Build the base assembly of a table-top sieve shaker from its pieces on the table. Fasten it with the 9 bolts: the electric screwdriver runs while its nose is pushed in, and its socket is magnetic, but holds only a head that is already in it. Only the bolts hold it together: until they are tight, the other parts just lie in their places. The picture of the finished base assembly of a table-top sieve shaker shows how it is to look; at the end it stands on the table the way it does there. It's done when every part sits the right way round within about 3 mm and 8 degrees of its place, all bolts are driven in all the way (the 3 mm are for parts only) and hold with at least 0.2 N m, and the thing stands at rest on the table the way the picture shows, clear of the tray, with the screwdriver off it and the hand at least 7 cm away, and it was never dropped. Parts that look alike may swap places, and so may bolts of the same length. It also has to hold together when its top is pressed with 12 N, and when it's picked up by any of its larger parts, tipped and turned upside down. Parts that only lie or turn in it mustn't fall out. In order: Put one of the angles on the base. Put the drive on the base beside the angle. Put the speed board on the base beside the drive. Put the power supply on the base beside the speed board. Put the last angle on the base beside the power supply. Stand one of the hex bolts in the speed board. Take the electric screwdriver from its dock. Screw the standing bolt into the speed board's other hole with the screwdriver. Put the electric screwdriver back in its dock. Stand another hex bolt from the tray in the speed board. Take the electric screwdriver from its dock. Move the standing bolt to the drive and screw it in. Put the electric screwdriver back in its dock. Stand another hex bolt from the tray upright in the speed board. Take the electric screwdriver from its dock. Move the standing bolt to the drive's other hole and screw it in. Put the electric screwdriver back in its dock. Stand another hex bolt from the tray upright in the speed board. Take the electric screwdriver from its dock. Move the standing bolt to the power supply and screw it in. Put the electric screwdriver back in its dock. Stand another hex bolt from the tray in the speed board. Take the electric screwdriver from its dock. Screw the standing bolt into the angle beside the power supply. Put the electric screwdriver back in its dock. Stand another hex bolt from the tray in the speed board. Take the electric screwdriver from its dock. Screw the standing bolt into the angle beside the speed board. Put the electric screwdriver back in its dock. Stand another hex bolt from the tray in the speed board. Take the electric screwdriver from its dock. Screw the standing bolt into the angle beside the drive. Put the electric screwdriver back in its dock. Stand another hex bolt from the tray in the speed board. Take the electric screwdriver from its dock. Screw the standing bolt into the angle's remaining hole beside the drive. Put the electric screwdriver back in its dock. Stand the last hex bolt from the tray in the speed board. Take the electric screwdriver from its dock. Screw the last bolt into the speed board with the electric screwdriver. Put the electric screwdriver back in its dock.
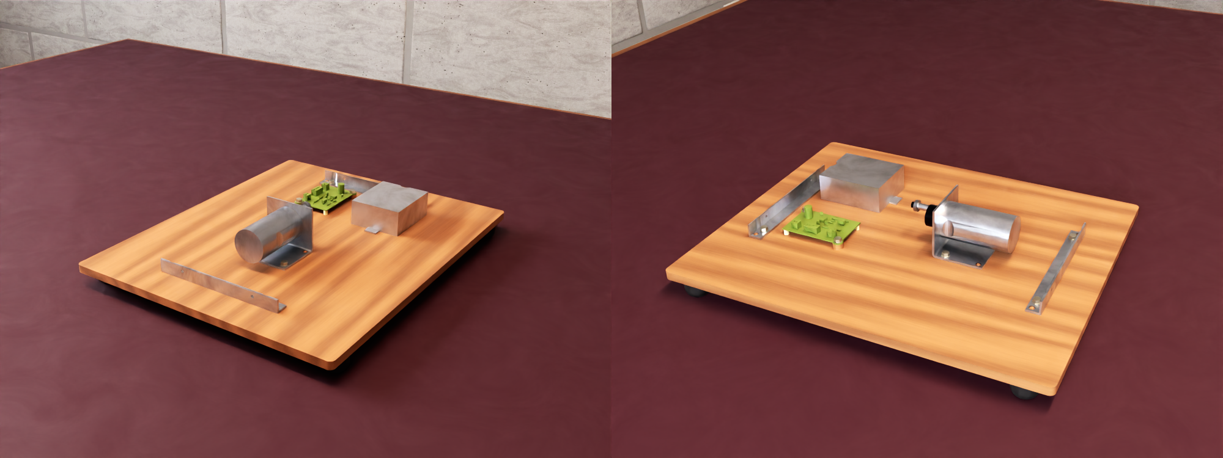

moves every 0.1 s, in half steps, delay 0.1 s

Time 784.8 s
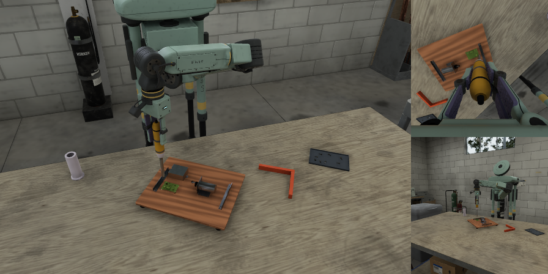C536 R464637441499600502423498564029e535592494

R533494453
R533516456
R529530465500500500500
R522532478
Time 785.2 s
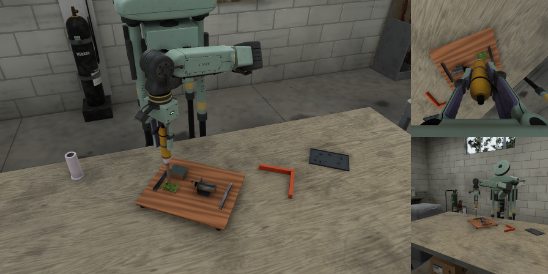C536 R471640432499600502423498564029e535595492

R515526489
R505516497
hold
hold
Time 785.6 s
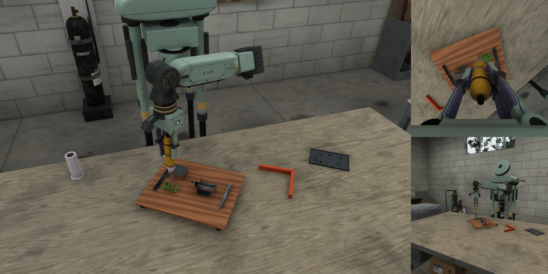C536 R472643431499600502423498564029e536597492

R500498500
hold
hold
hold
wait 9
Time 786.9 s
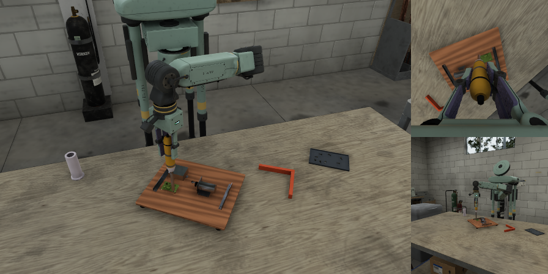C536 R472643431499600502423498564029e536597492

hold
hold
hold
hold
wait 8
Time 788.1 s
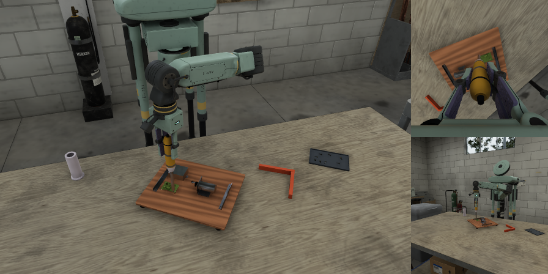C536 R472643431499600502423498564029e536597492

hold
hold
hold
hold
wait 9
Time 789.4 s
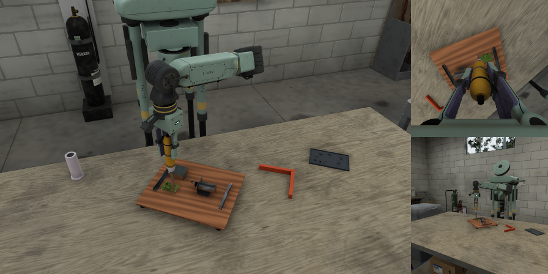C536 R472643431499600502423498564029e536597492

hold
hold
hold
hold
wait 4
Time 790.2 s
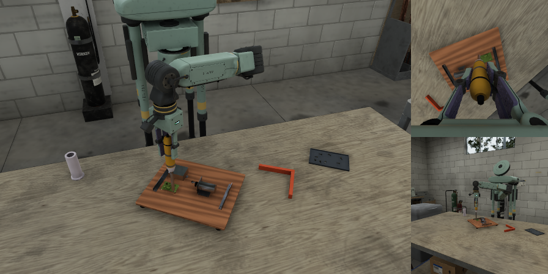C536 R472643431499600502423498564029e536597492

hold
hold
hold
hold
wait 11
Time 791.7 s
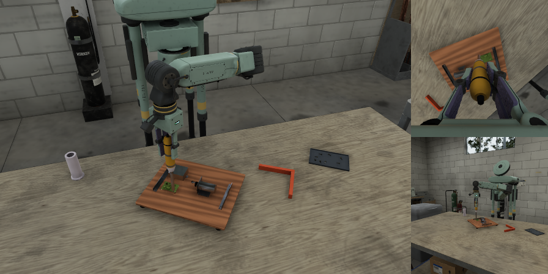C536 R472643431499600502423498564029e536597492

hold
hold
R503500505
R506502510
R507502512
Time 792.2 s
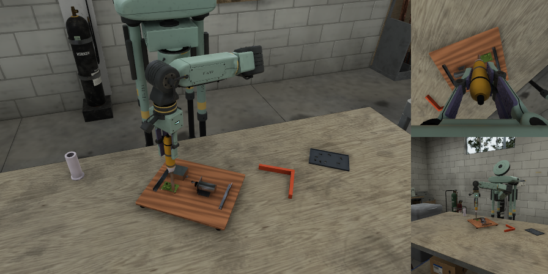C536 R472644431499600502423498564029e537597493

R505502509
R500504504
hold
R500500500
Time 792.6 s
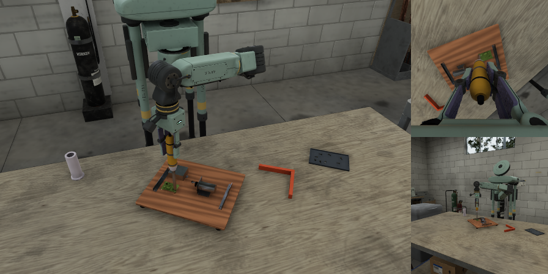C536 R473645433499600502423498564029e538598494

hold
hold
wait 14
R501500497
R500500496503500501500
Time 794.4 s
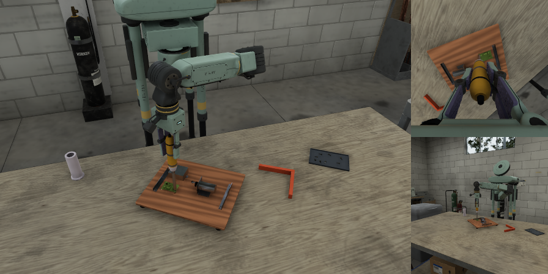C536 R473645433499600502423498564029e538598494

R500498496
hold
hold
hold
hold
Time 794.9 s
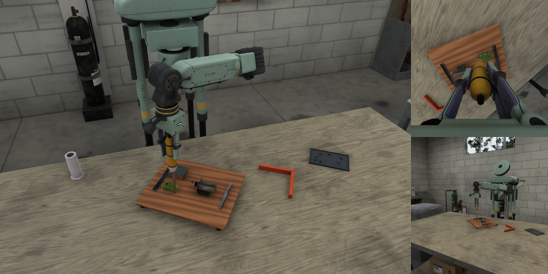C536 R473645432499600503423497564029e537598493

hold
hold
hold
hold
hold
hold
hold
hold
hold
hold
hold
hold
R499498503
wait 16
R500496500
hold
hold
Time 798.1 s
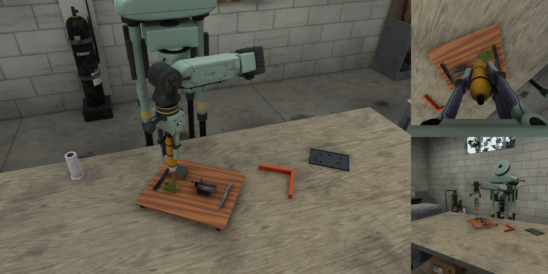C536 R473645432499600503423497564029e537598493

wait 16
R501498497
hold
hold
hold
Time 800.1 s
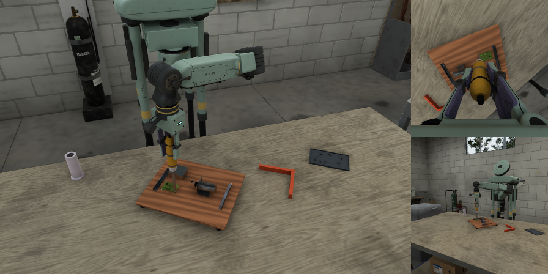C536 R473645432499600503423497564029e537598493

hold
hold
hold
hold
hold
hold
hold
hold
hold
hold
hold
hold
hold
hold
R498498501
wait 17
R500500500
R500504500
R500506500
hold
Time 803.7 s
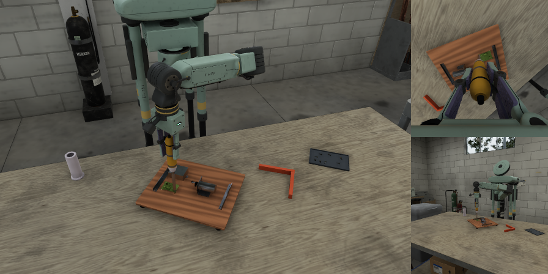C536 R473645432499600503423497564029e537598493

R500500500
R500500500
hold
hold
